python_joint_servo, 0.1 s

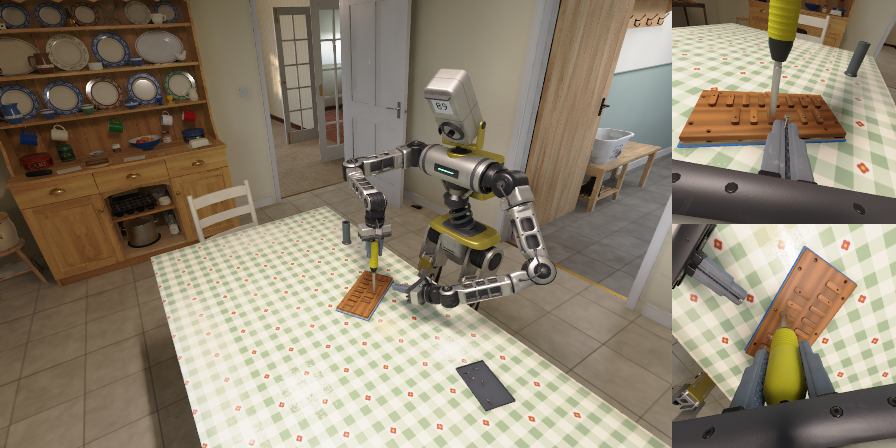R joints 85 14 -91 88 -95 88 0, 442 -7 207, 0 0 -100, 96 -27 1, 32. L joints 10 41 -43 94 -57 36 -100, 398 69 81, 29 -92 -26, -96 -28 -8, 2. Torso joints 456. Base. Camera 1137 885 936, -46 -76 -47, -84 54 -5
right.servo_j([1.491, 0.250, -1.583, 1.532, -1.650, 1.539, -0.008])
right.gripper.move(0.032)
left.servo_j([0.182, 0.723, -0.749, 1.644, -0.990, 0.622, -1.740])
left.gripper.move(0.002)
torso.move(0.456)
base.move(0.000, 0.000, 0.000)

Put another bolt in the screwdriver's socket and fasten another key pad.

right.servo_j([1.481, 0.255, -1.588, 1.535, -1.659, 1.523, -0.008])
right.gripper.move(0.000)
left.servo_j([0.156, 0.621, -0.732, 1.606, -0.937, 0.630, -1.768])
left.gripper.move(0.000)
